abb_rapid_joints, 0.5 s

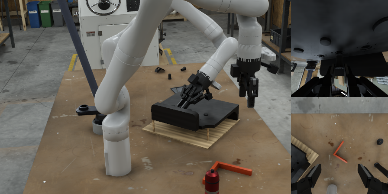R joints -44 30 -55 85 25 78 167, 499 -401 282, 0 0 -100, 0 -100 0, 85. L joints 30 53 -2 77 -38 83 -41, 344 -72 132, -68 -33 -66, 43 -90 0, 22. Camera 100 -1606 814, 5 92 -38, 100 -7 -4
T_ROB_R: MoveAbsJ [-43.8,29.7,-55.4,85.4,24.6,77.8,166.8], vmax, fine, tool0;
T_ROB_R: g_MoveTo 85.3;
T_ROB_L: MoveAbsJ [30.2,53.4,-1.8,76.9,-38.5,83.1,-40.6], vmax, fine, tool0;
T_ROB_L: g_MoveTo 22.0;

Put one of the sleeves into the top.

T_ROB_R: MoveAbsJ [-43.9,29.7,-55.4,85.5,24.6,77.7,166.8], vmax, fine, tool0;
T_ROB_L: MoveAbsJ [30.3,53.8,-1.8,76.6,-38.4,83.0,-40.7], vmax, fine, tool0;
T_ROB_L: g_MoveTo 0.0;
